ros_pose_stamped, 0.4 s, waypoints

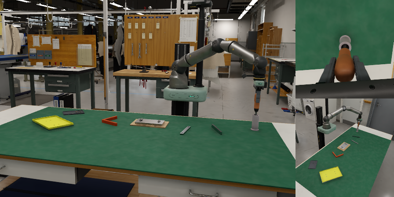R 467 536 187, 0 0 -100, -100 0 0, 34. Base. Camera 2296 301 532, -95 -23 -20, -24 97 1
pose: {position: {x: 0.4670, y: 0.5363, z: 0.1870}, orientation: {x: -0.707, y: 0.707, z: -0.001, w: 0.002}}
gripper: {position: 0.0340}
base: {forward: 0.0000, left: 0.0000, turn_left: 0.000}

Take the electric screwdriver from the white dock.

pose: {position: {x: 0.4681, y: 0.5279, z: 0.2570}, orientation: {x: -0.708, y: 0.707, z: -0.001, w: 0.002}}
gripper: {position: 0.0004}
base: {forward: 0.0000, left: -0.0003, turn_left: 0.000}
